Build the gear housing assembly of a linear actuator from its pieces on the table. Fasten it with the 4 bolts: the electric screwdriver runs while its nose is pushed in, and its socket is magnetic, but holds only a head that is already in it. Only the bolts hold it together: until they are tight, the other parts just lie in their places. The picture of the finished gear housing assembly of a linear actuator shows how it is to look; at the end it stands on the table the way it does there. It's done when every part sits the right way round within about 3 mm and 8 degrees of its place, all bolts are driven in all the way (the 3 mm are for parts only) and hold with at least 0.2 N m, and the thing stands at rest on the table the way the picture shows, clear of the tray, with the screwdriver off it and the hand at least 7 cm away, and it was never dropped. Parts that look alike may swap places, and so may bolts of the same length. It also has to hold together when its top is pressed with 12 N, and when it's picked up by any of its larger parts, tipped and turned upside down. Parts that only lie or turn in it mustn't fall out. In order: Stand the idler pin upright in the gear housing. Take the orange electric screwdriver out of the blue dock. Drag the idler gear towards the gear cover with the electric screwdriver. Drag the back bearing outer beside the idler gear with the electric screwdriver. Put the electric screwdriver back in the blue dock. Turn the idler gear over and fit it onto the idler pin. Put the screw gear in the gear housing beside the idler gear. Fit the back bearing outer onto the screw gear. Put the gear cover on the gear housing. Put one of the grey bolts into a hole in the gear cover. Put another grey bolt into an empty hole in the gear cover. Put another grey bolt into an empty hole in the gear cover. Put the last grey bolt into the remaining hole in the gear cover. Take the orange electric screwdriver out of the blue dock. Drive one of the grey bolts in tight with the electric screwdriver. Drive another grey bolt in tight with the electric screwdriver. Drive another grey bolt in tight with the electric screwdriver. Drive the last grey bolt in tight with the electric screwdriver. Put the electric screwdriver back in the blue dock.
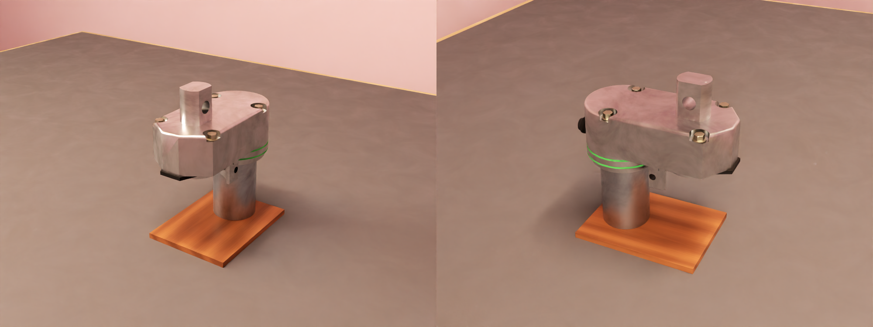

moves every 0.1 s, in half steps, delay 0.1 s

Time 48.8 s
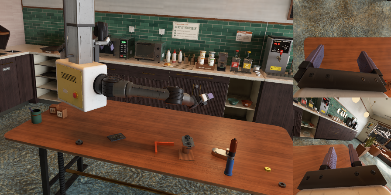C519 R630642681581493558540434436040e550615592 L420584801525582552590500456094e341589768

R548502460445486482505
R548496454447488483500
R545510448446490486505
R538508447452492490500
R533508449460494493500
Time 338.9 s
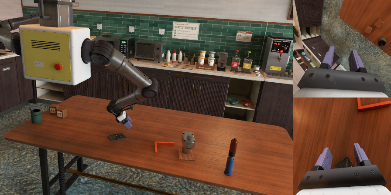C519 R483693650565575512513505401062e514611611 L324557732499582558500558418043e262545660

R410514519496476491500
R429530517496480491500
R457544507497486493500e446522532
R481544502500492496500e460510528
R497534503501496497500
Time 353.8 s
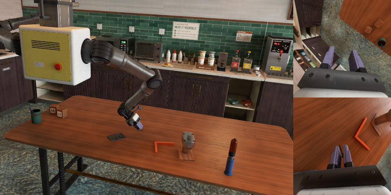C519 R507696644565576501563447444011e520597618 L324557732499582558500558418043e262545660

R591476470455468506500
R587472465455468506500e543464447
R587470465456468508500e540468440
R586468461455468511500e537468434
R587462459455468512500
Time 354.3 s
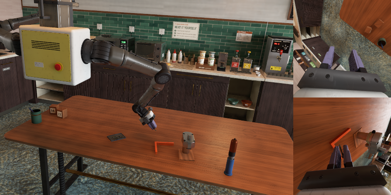C519 R530689635562578488577437490011e531586606 L324557732499582558500558418043e262545660

R584460458457466512500e529462440
R583454456458468514500
R580452453458468514500e524462438
R578448454461468515500e520466429
R577448450463472516497
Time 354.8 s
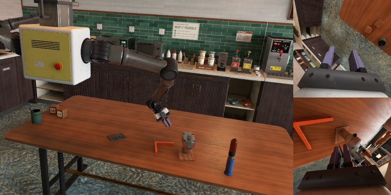C519 R553678624557578474580452535011e539575590 L324557732499582558500558418043e262545660

R576462448468474516500
R567484454471476514500
R546512465476482510500
R524534481483486507500
R508536494491492504500
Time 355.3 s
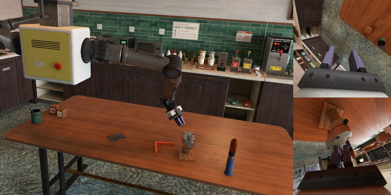C519 R571671612554577465574477563011e541570578 L324557732499582558500558418043e262545660

R503526497
R500514500
hold
hold
hold
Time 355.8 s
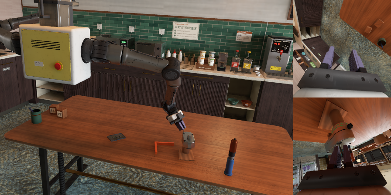C519 R572677611554576464572481566011e540574582 L324557732499582558500558418043e262545660

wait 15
R502502499501500502500
R502504499
R502506499
R501508502
hold
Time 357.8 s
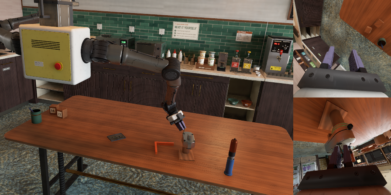C519 R572677611553577464572481566011e540574582 L324557732499582558500558418043e262545660

R500502500
R500500500
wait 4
R501502502
hold
R500504500
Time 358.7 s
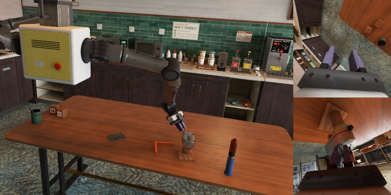C519 R572678611553577464572481566011e540574583 L324557732499582558500558418043e262545660

hold
R500504500
hold
R500502500
R499502498
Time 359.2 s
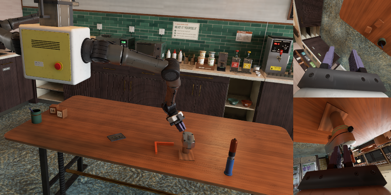C519 R572679611553577464572481566011e540575583 L324557732499582558500558418043e262545660

hold
R500504500
hold
R500504500
R500506500
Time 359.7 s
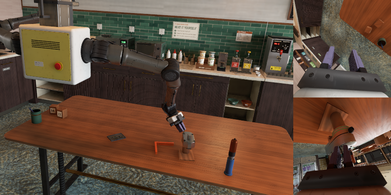C519 R572680611553577464572481566011e540575584 L324557732499582558500558418043e262545660

R500508500
R500510500
R500510500
R500512500
R500510500
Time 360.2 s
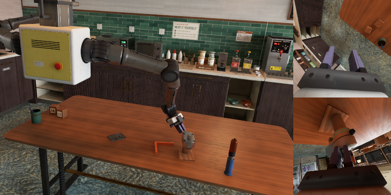C519 R572682611553577464572481566011e539577585 L324557732499582558500558418043e262545660

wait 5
R500500500500500500514
R500500500500500500509
hold
hold
hold
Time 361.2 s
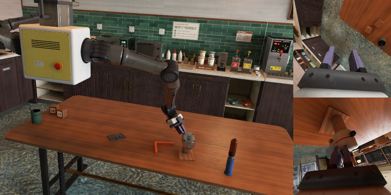C519 R572683611553577464572481566011e539578586 L324557732499582558500558418043e262545660

hold
hold
hold
hold
hold
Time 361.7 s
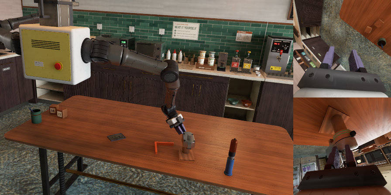C519 R572683611553577464572481566020e539578586 L324557732499582558500558418043e262545660

hold
hold
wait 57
R499494503
R492482506
R486466513
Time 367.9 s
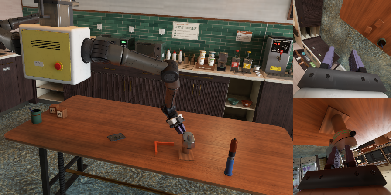C519 R572683611553577464572481566020e539578585 L324557732499582558500558418043e262545660

R482450523503500501500
R481438536507500501500
R484428555509498501500
R490426567510498498500
R495426576511498500500
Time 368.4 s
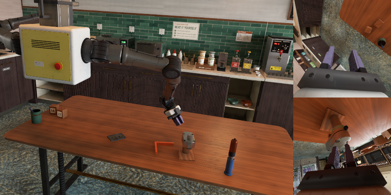C519 R568669619553579468572478566020e541570581 L324557732499582558500558418043e262545660

R501430578511500500500
R504434581513500499500
R502434582514498498500
R501432580515498500500
R499430579515498500500
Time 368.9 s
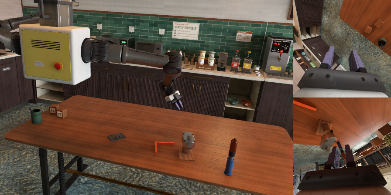C519 R567651640554581478571471564020e542565583 L324557732499582558500558418043e262545660

R496428578515498500500
R492426573515498500500
R488422570515500500500e499474522
R485420567516500502500
R482416566516498502500
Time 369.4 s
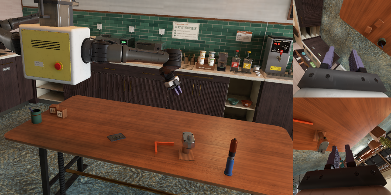C519 R566631660554584490570462560020e541560589 L324557732499582558500558418043e262545660

R478416561516498502500
R475416558515498500500
R470416552515498500500
R466414547516498502500
R461412541516500502500
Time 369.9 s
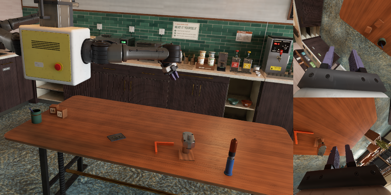C519 R560609676553585503570454555020e540555594 L324557732499582558500558418043e262545660

R454412535514500503500e495468513
R446416525514498503500
R439418515514498503500
R435422506514500503500
R431422497512500502500
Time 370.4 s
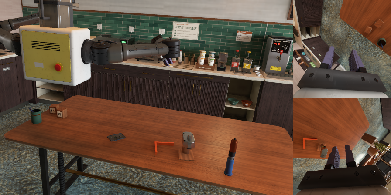C519 R547586684551585515570449549020e539548596 L324557732499582558500558418043e262546660

R431424490512498502500
R431430486510498502500
R436438488508500503500
R446448490508500503500
R457460492
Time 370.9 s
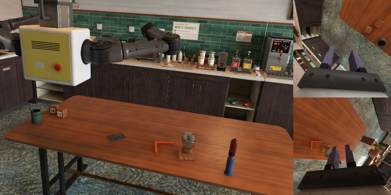C519 R529567681549584524571445544020e539542596 L324557732499582558500558418043e262546660

R471472493503500501500
R483486496
R493494499
hold
hold
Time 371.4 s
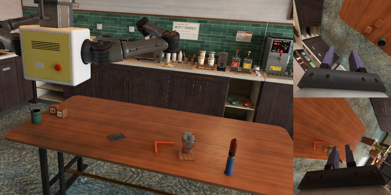C519 R522560680548583527571445543020e538539597 L324557732499582558500558418043e262546660

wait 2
B500500498
B499500490
B496500476
B494500462
B492500449
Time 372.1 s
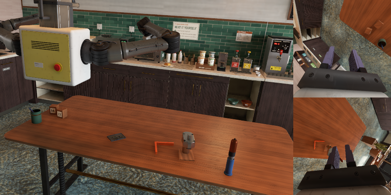C519 R525560675549583525573445541020e538539592 L328557734501581558498558419043e265546663

B490500439
B488499431
B488498427
B488497424
B488497424
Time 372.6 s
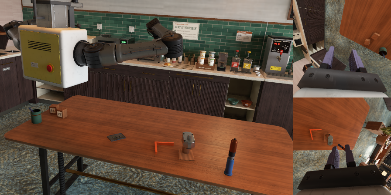C519 R542560637554583513580445523020e536539553 L364557738514582556479558421043e286546684

B488497427
B490496434
B492496443
B493497453
B495497466
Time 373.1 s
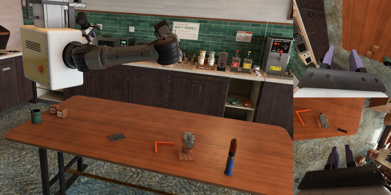C519 R552560590555583500583445502020e525539510 L405557733528582551460558429043e316546701

B497498480
hold
hold
hold
hold
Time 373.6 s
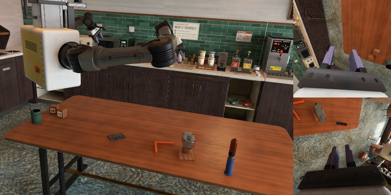C519 R552560577555583496583445497020e521539499 L415557730531582549455558432043e325546703

hold
hold
hold
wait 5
R500506500 L500506500
R500518500e500518500 L500518500e500518500
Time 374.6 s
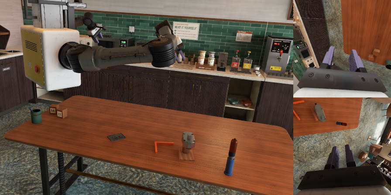C519 R553560577555583496583445497020e521539500 L416557730531582549455558432043e325546703

R500530500e500532500 L500530500e500532500
R500540500e500542500 L500540500e502542499
R500546500e500548500 L500544500e500548500
R500556500e500558500 L500556500e500558500
R500562500e500564500 L500564500e500564500
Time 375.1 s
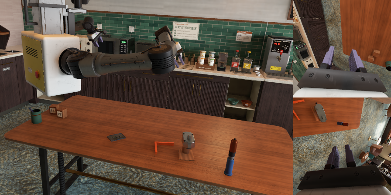C519 R553569577555583496583445497020e521548500 L416565730531582549455558432043e325554703

R500570500e498570501 L500570500e500570500
R500572500e497572499 L500572500e499572498
R499574498e496574500 L500572500e501574497
R499572498e494574501 L500572500e501574497
R500570500e492572501 L500570500e500572496
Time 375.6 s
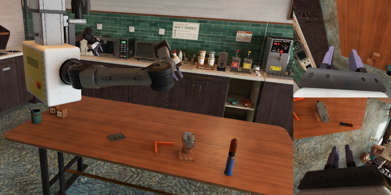C519 R552587577555583496583445497020e521566499 L416584730531582549455558432043e325573704

R500566500e492568501 L500566500e500566496
R500560500e490562502 L500560500e500560496
R500552500e490554502 L500552500e500554496
R501542502e490544502 L500542500e500544496
R501530502e490534502 L500530500e502532495
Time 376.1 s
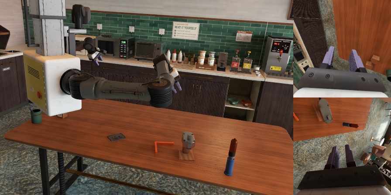C519 R552604577555583496583445497020e522583499 L415601730531582549455558432043e324589704

R500520500e490522502 L502520499
R500510500e489510500 L500510500e500510496
hold
hold
hold
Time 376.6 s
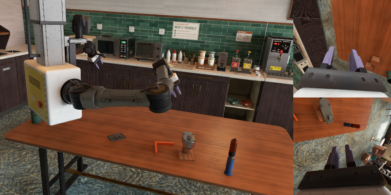C519 R553609577555583496583445497020e521588499 L415605730531581549456558432043e325595704

hold
hold
hold
hold
hold
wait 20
